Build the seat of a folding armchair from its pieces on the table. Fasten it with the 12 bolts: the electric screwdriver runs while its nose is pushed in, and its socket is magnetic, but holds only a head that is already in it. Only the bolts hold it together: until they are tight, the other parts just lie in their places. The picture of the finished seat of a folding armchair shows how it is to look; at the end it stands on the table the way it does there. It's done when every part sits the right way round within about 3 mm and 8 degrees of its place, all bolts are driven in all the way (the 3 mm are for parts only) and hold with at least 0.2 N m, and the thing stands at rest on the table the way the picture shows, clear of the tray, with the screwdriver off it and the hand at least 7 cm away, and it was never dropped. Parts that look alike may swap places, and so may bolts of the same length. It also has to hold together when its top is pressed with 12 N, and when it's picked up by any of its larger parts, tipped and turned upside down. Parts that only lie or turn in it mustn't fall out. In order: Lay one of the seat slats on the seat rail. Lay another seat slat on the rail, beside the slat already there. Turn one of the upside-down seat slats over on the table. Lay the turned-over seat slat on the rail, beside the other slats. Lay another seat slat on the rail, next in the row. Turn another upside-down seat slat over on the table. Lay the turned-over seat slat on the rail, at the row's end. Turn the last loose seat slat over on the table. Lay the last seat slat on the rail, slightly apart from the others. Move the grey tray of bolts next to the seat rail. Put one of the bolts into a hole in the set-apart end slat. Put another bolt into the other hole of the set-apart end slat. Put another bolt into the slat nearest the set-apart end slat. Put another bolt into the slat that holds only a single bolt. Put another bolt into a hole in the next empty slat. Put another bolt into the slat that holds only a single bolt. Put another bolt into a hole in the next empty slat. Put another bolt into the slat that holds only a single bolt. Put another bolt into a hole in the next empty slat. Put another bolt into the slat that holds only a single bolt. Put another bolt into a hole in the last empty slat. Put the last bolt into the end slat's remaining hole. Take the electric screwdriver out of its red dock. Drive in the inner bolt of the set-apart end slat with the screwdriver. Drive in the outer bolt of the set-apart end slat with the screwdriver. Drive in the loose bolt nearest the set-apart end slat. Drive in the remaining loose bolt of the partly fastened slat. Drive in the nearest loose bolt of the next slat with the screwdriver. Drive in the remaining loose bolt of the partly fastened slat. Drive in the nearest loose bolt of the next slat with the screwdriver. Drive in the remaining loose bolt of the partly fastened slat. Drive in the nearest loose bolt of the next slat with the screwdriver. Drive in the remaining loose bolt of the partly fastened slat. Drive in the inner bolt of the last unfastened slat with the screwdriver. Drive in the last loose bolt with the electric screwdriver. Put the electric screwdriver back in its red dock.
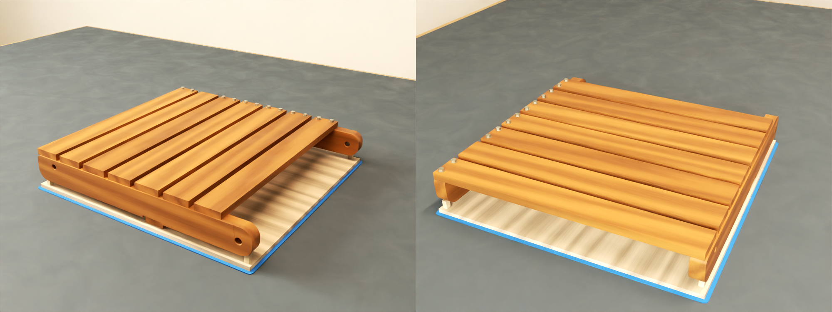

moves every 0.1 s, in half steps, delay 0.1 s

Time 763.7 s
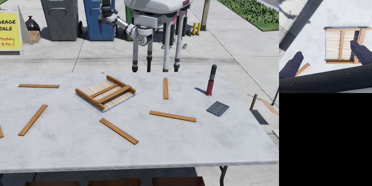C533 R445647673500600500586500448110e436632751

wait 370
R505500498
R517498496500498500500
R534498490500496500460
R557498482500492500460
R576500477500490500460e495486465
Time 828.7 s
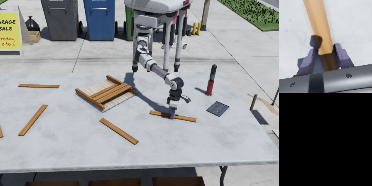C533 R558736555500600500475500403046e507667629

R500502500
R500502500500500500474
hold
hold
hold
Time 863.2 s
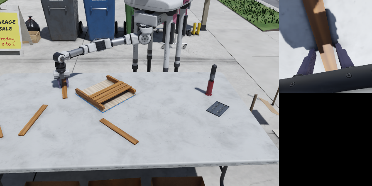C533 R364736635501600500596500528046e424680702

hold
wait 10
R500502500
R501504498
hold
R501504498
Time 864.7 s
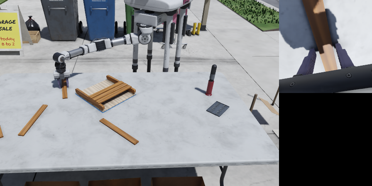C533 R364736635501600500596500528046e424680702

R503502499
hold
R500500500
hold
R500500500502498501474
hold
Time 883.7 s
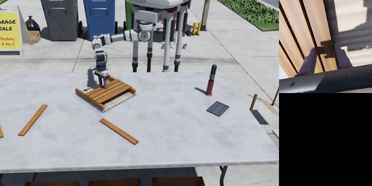C533 R440723619504600495428506569042e423673711

R499468502
R499470502
R498476499
R498486499
hold
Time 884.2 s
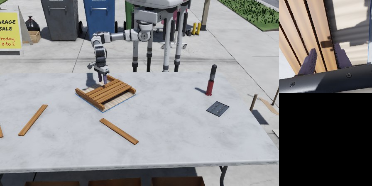C533 R440716619505600495428507569042e422669711

hold
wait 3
B501498501
B501495502
B502492504
B503490505
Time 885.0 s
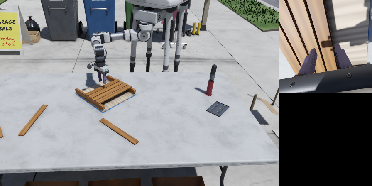C533 R439716620505600495427506569042e421669711

B504488506
B504486507
B505483508
R500500500 B506480510
B507478511
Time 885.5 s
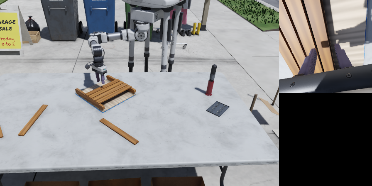C533 R435716619505600495426506566042e414669709

B507476512
B508474513
B509472514
B509470515
B510468515
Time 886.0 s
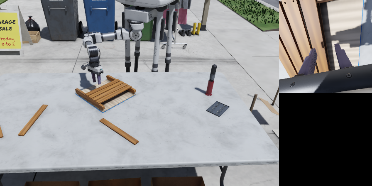C533 R428716617505600496422506563042e403669706

B511466516
B511464518
B511462519
B512461519
B513460519
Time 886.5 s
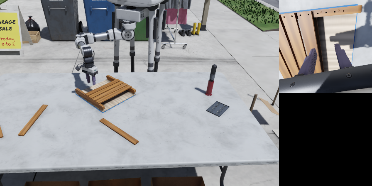C533 R419716615505600496419506558042e391669703

B513459520
B513458521
B513457522
B514456522
B514455522
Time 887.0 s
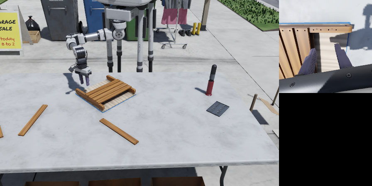C533 R409716611505600496414506551042e374669696

B514454522
B515454523
B515454523
B515454523
B514454522
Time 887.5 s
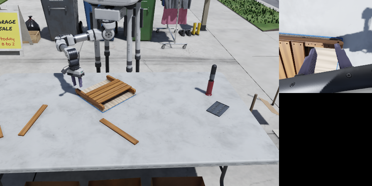C533 R396716605506600497410506543042e352669686

B514454522
B514454523
B515455523
B514455522
B514456521
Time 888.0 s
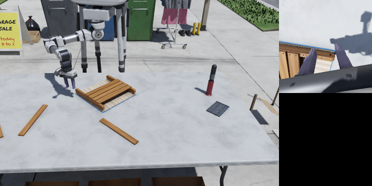C533 R386716598506600498407506535042e334669676

B513457521
B513458521
B513459521
B513460520
B512461519
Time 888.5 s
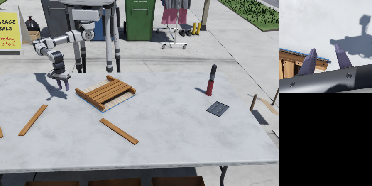C533 R377716593506600498404507529042e322669667

B511463518
B511465517
B510467516
B510468516
B509470515
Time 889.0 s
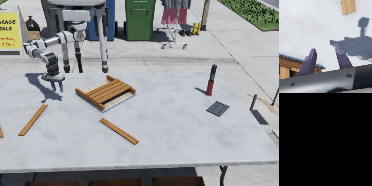C533 R370716587506600498403506522042e309669657

B509472514
B508474512
B507476511
B506479511
B506481510
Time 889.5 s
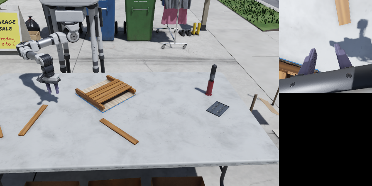C533 R364716581506600499402507517042e299669648

B505483508
B504486507
B504488506
B503491505
B502493503
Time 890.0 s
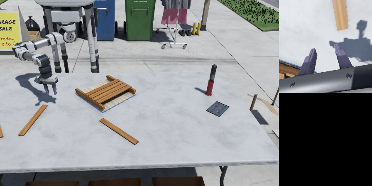C533 R362716579506600499401507515042e295669643

B501496502
hold
hold
hold
hold
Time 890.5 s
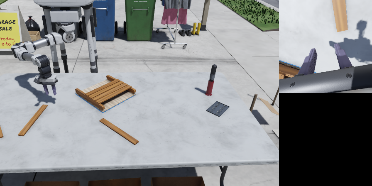C533 R361716578506600499401507514042e294669643

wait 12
R496498490
R489494478500500500504
R481492458499500502500
R471494439500500504500
R464502425
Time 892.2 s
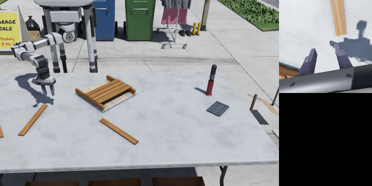C533 R359715574506600499401506515042e296668641

R460512417500498504500
R459522414500498504500
R461530415500500506500
R466542424
R471552434498500504500
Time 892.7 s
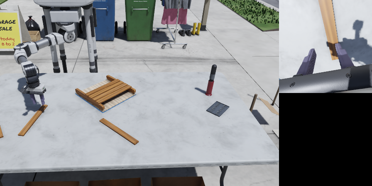C533 R348720550502600500401501514046e308666630

R476556452
R484552470
R491540485499500502500
R496524494
R499510497
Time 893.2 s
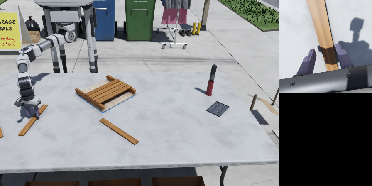C533 R343732541500600501401500514046e314671626

hold
hold
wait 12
R500502500
R500506500
R497512501
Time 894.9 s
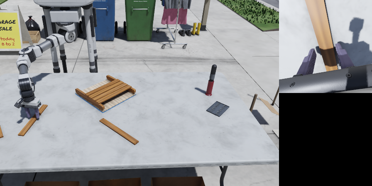C533 R343733541500600500401500514046e314671626

R497514501
R497512501
R499510502
R500506500
hold
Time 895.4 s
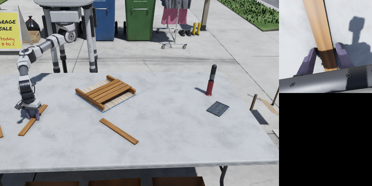C533 R343736541500600500401500514046e314673626

hold
R500500500499500502474
hold
hold
hold
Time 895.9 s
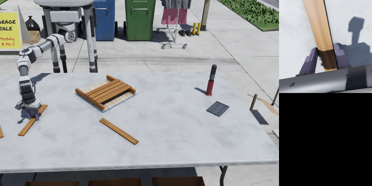C533 R343736541499600500401499514033e314672626

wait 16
R500498500
R502488505500502500500
R508474512
R521458522498504499500
R537448532499508497500
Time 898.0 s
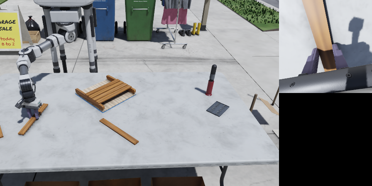C533 R344733542499600500401499515032e312670628

R552444547501510498500
R562446560501512498500e479490515
R569454565501514498500
R571462565501514498500
R572472568501514498500
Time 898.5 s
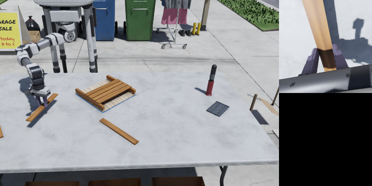C533 R359719557500600498403501526032e307667631

R574480569501514498500
R574486573501514498500
R576490578501514498500
R576494578499516497500
R577494576499516497500
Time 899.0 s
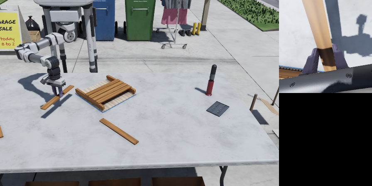C533 R379714576501600497408502539032e306667631

R578494575502514496500
R578494573502514496500
R580496574501514498500e536510476
R578500573501514498500
R578506573501514498500
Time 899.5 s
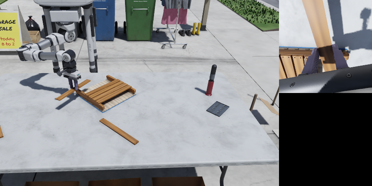C533 R400713596503600497414504551032e315669626

R577508570499516497500
R577510572499516497500
R574514573501514498500
R571518570501514498500
R565522563501514498500
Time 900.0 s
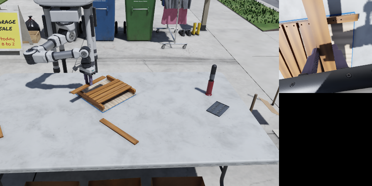C533 R420716616504600495422506563032e330670618

R552526551501510498500
R540526540501508498500
R523522522
R511514509
R503506503
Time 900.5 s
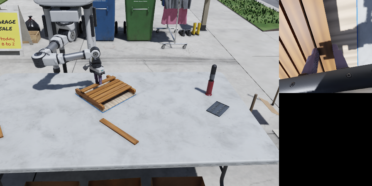C533 R431722626504600495427506568032e340673615

hold
hold
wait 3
R500500500498500499500
hold
hold
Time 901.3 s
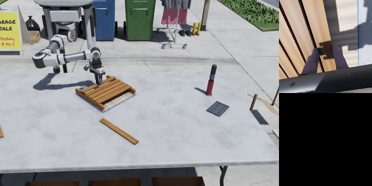C533 R432723626505600495427507568032e340673615

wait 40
R503502499
R504506500
R504508500500502500500
R504506502
hold
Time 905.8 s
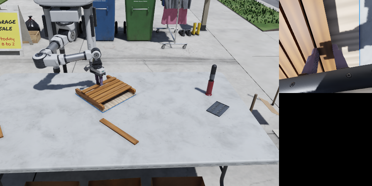C533 R432724626505600495428507569032e340674615

R501502503
R500502500
R500502500
hold
hold
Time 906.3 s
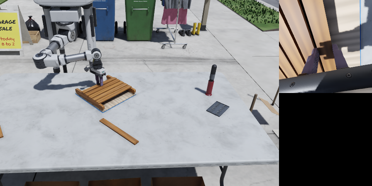C533 R432725627505600495428507569032e341674615

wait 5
R503500499
hold
hold
R500498500
hold
hold
R500500500500500500514
R500500500500500500510
hold
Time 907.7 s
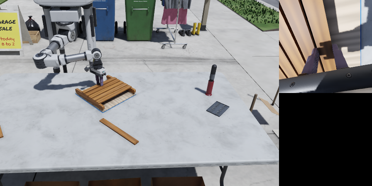C533 R433725626505600495428507569032e341674615

hold
hold
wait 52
R493496497500498500500
R483488493498496499506
R462478482494492498500e454496512
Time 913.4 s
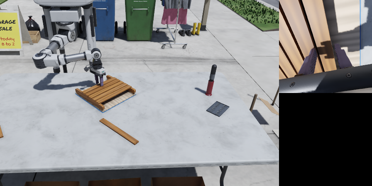C533 R431723626505600494427508568042e339673616

R438474471491486496500
R420476463489480495500
R410480457487478495500
R403482456487478495500
R402484460486478497500
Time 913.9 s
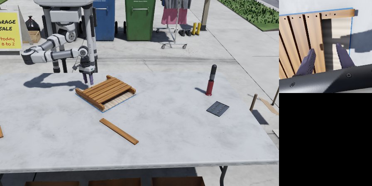C533 R413718617511598486418517555048e320671623

R401486462484478498500
R403488463484478496500
R403492458484476498500
R404498455484476498500
R403502456483478500500
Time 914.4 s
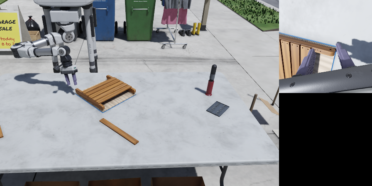C533 R386715606518595475409526533048e292671646

R404502461483478500500e447520599
R402502460483478500500
R401502458483480500500
R403502458482480501500
R404500461480478501500
